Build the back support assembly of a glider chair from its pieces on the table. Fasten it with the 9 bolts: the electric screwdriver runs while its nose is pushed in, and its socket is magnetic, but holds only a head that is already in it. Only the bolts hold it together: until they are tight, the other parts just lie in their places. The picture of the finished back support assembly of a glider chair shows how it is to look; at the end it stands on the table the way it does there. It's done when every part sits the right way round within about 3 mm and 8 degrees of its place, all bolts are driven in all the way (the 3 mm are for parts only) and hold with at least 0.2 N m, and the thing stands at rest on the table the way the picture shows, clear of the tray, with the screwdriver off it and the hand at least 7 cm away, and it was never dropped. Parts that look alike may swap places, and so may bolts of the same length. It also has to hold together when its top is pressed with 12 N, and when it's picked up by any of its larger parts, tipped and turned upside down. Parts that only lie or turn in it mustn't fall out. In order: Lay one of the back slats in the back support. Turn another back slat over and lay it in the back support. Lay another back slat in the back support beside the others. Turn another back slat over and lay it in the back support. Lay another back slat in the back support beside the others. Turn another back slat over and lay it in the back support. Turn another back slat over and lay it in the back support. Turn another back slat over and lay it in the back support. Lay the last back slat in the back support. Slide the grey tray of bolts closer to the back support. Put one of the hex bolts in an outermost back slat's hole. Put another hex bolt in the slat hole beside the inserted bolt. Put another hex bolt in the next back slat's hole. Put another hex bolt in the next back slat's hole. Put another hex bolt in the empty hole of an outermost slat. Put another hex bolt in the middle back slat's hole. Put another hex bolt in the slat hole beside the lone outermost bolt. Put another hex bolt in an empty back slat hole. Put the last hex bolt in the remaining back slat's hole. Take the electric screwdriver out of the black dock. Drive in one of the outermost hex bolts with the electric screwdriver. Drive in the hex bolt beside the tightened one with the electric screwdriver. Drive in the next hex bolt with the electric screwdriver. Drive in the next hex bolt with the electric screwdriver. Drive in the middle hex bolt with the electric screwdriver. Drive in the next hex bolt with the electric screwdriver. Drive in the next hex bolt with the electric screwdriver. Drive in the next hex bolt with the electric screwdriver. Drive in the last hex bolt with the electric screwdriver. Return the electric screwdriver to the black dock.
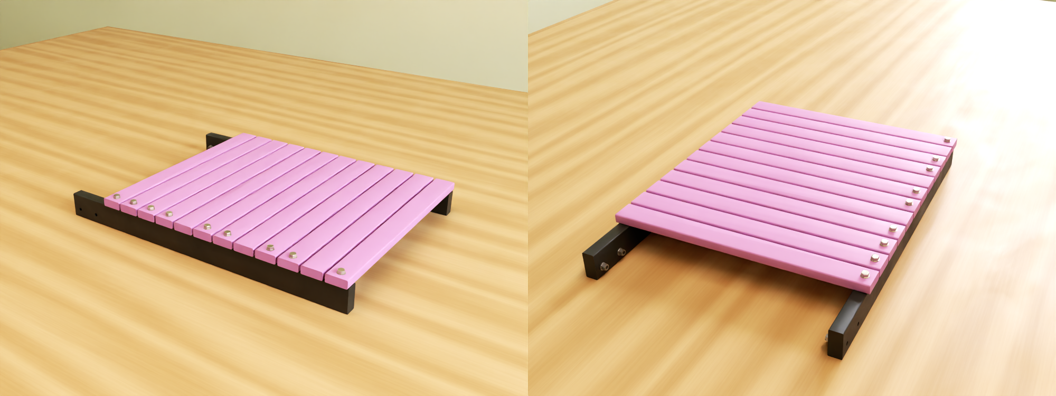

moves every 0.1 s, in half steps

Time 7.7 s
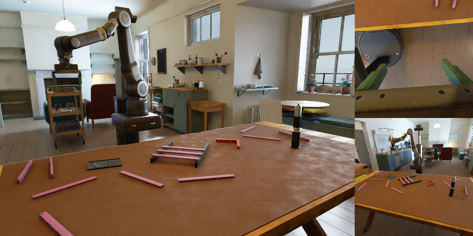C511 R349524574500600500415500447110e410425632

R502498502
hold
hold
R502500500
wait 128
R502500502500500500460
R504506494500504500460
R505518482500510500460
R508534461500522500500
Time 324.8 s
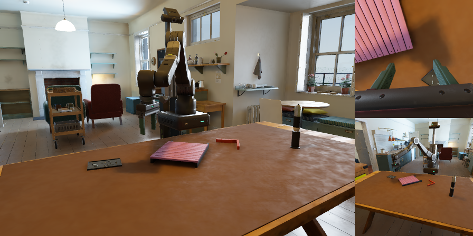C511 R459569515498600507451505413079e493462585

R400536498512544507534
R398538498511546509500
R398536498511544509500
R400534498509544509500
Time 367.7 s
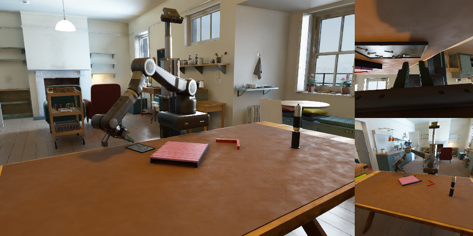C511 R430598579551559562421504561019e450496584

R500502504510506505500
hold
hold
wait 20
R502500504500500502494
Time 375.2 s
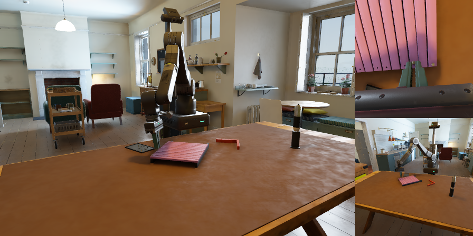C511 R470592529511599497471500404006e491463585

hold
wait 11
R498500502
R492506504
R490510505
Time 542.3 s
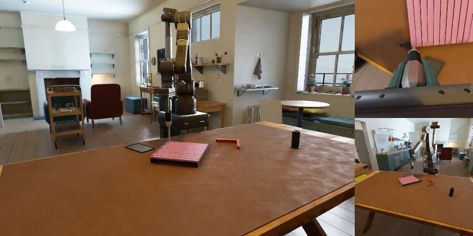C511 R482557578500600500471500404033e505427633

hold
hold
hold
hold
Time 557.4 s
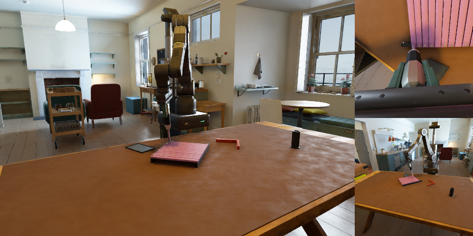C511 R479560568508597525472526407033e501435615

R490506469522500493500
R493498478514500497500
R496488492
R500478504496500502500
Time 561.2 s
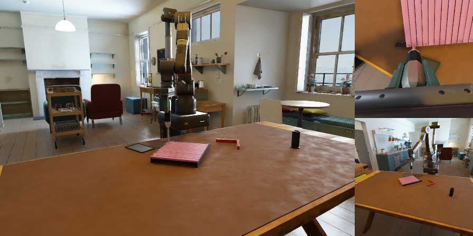C511 R481556573499600500472500404033e504428630

hold
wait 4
R502498502
R502500502
R502502502
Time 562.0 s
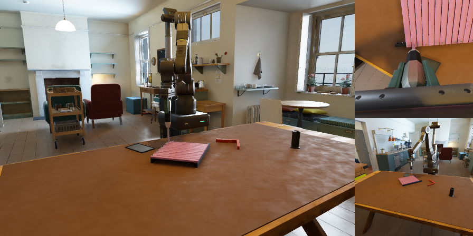C511 R481557573499600500472500404033e504428629

hold
hold
R500500502
R500500500
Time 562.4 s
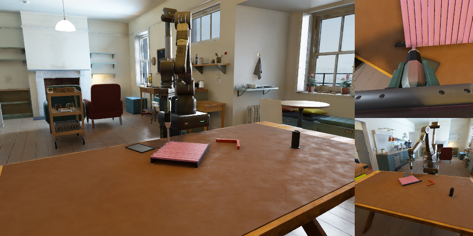C511 R481557573499600500472499404033e504428629

hold
hold
R502500502
hold
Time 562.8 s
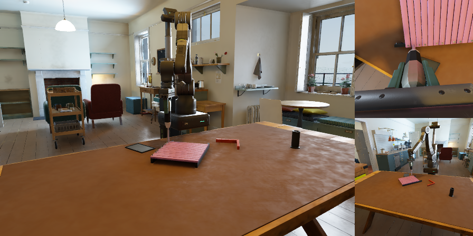C511 R481557572499600499471499404033e504428629

hold
hold
hold
hold
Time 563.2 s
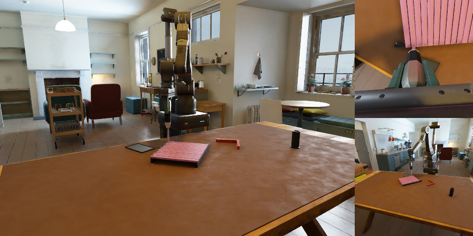C511 R481557572499600499472499404033e504428629

hold
hold
hold
hold
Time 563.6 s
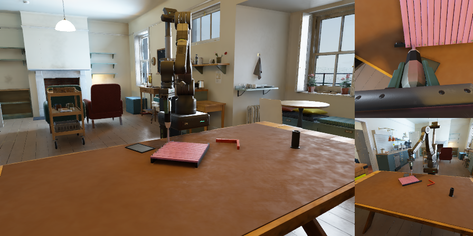C511 R481557572499600499472499404033e504428629

R500502502
hold
R502502502
R502502502
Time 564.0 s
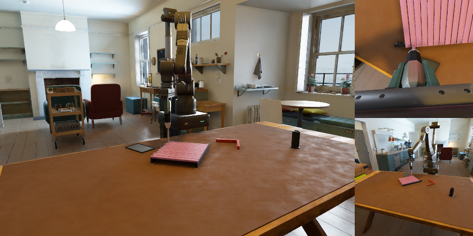C511 R481557572499600500471499404033e504429629

hold
R500504504
hold
hold
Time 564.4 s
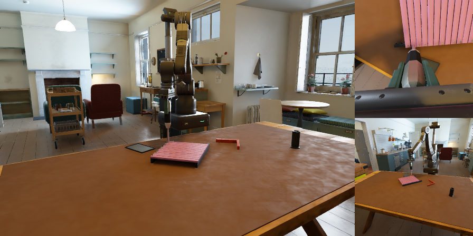C511 R481557573499600499472499404033e504429629

R502502502
hold
R502504504
hold
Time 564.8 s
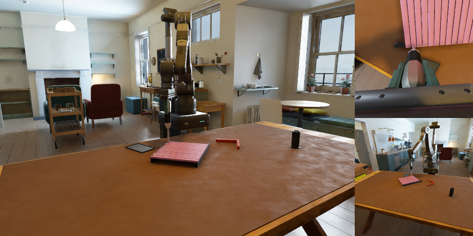C511 R481558573499600500472499404033e504429628

R500502502
hold
hold
R502504502
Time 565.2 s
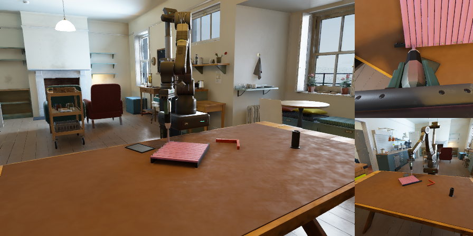C511 R481558573499600500472499404033e504429628

hold
hold
hold
hold
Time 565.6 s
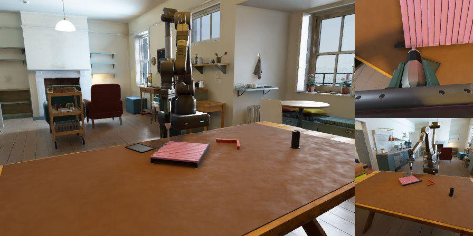C511 R481558573499600500472499404033e504429628

hold
hold
hold
hold
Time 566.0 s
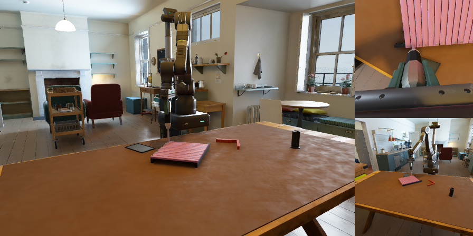C511 R481558573499600500472499404033e504429628

hold
hold
R500504502
hold
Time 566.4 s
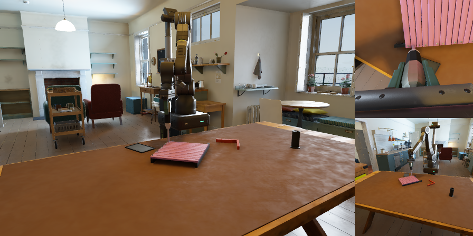C511 R481558573499600500472499404033e504429628

hold
hold
hold
hold
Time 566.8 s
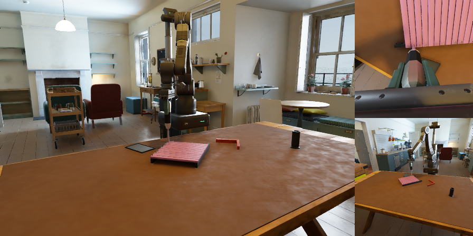C511 R481558573499600500472500404033e504429628

hold
hold
R502504502
hold
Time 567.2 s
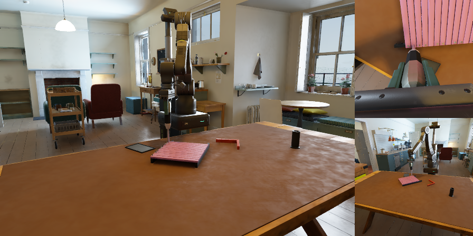C511 R481559573499600500472499404033e504429628

hold
R500504502
hold
hold
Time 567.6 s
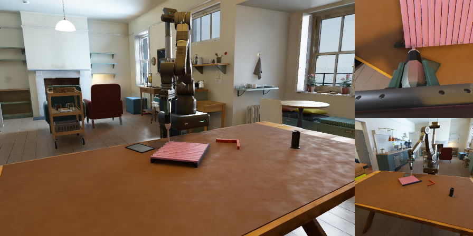C511 R481559573499600500472500404033e504429628

R502504502
hold
hold
hold
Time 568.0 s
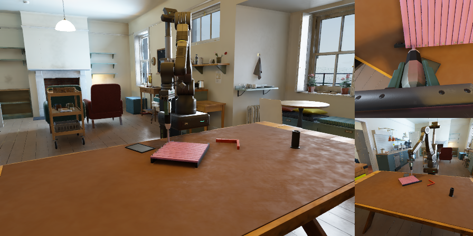C511 R481559572499600500472499404033e504429628

R500504502
R500506502
hold
hold
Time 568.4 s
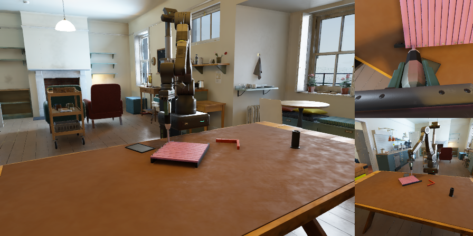C511 R481559572499600500472500404033e504429627

hold
hold
hold
hold
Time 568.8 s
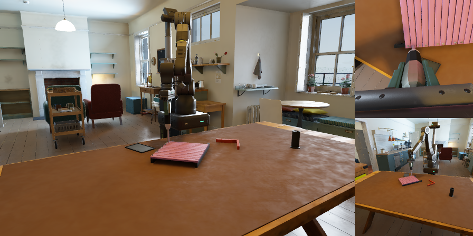C511 R481559572499600500472500404033e504429627

hold
R502506502
hold
R502506502
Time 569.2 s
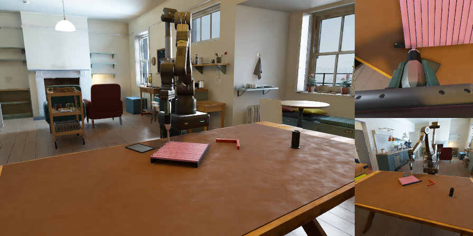C511 R481559572499600500472500404033e504429627

hold
R500506502
R500508502
hold
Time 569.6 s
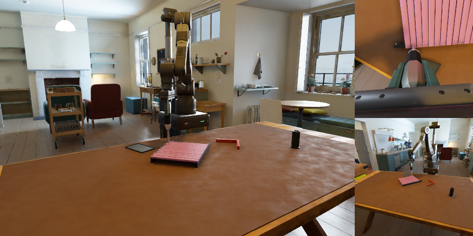C511 R481560572499600500472500404033e504429627

hold
hold
hold
R502508502
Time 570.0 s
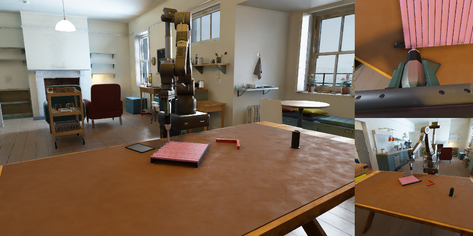C511 R481560572499600500472500404033e504430627

hold
hold
hold
hold
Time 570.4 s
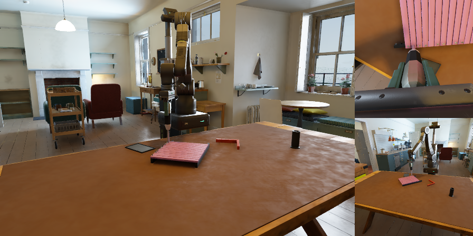C511 R481560572499600500472500404033e504430627

hold
hold
hold
hold
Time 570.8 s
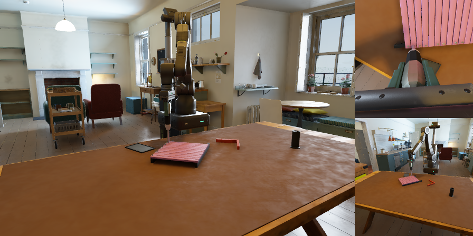C511 R481560572499600500472500404033e504430626

hold
hold
hold
R500508502
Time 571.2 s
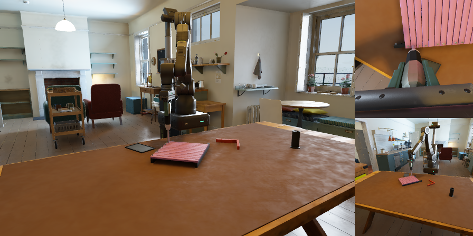C511 R481560572499600500472500404033e504430626

hold
hold
hold
hold
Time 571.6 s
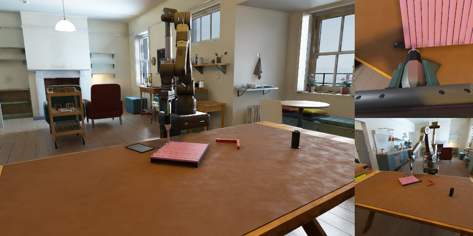C511 R481560572499600500472500404033e504430626

hold
hold
hold
hold
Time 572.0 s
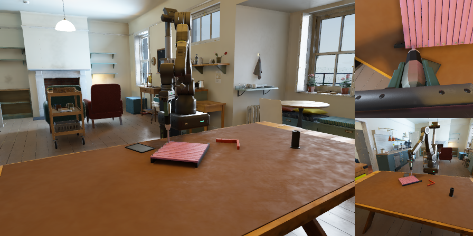C511 R481560572499600500472500404033e504430626

hold
hold
hold
hold
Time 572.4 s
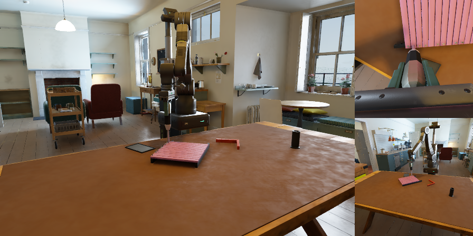C511 R481560572499600500472500404033e504430626

hold
hold
hold
hold
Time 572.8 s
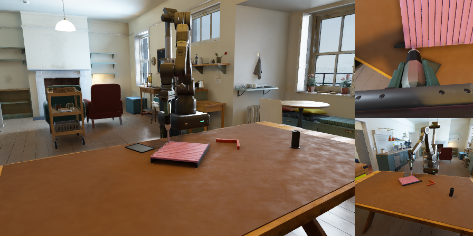C511 R481560572499600500472500404033e504430626

R502506502
R498500492508500498500
R493492480518500495500
R490494469526500492500
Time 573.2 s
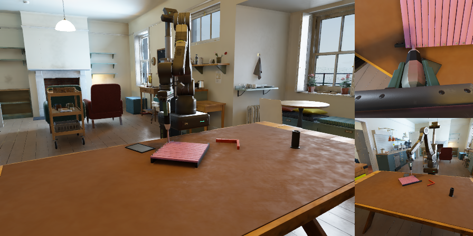C511 R480559569502600508472509404033e503431623

R490498463530500492500
R487502459530500492500
R488504463528500492500
R490500473520500495500
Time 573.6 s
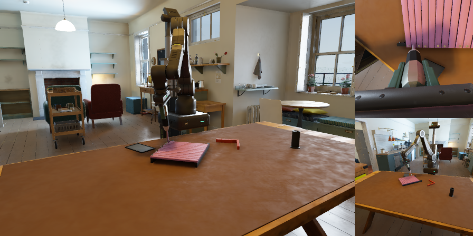C511 R477561561508595531473532409033e499441607

R495492484512500497500
R500480496502500498500
R504474506494500500500
R509472511488500503500
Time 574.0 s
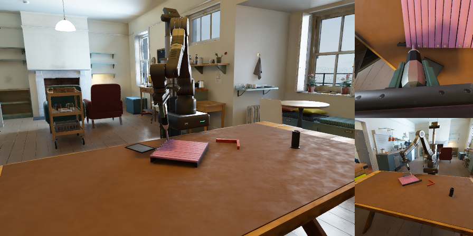C511 R477557560508595530473531409033e499441606

R513476513484500503500
R513482517478500505500
R515484521474500508500
R517488523474500508500
